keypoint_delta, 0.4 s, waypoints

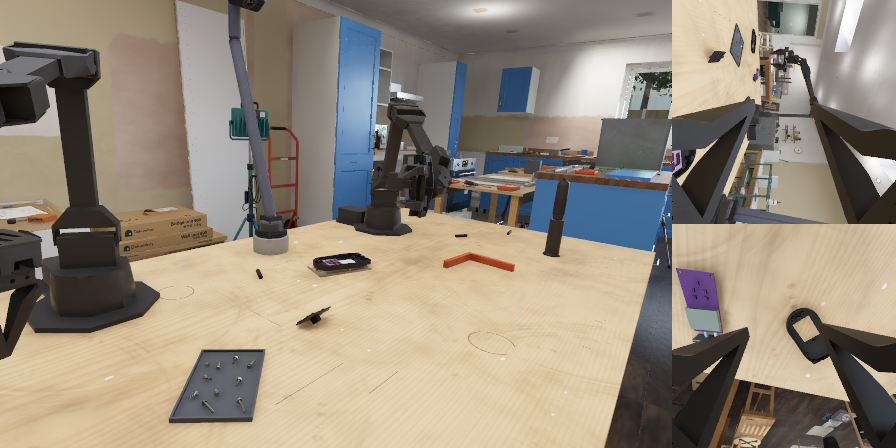R -329 203 327, 0 100 -7, 95 -2 -31, 64. L 149 120 873, -66 1 -75, 0 -100 -1, 52. Camera 337, 1 23 97, 100 -4 0

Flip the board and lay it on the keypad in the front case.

R425508502499500511494502497 L500500500500496500500505500
